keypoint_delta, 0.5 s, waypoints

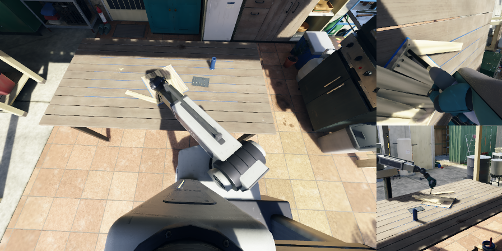R -206 761 632, 33 60 72, -91 41 8, 0, tips 38 66 101, 19 31 74, 5 28 74, -8 26 69, -19 28 65. Base. Camera 884, 0 93 37, 100 0 0

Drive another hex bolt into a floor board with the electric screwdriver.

R501506504505499498505499500t496508495i501500482m500500500r500499500l501500500 B500500500
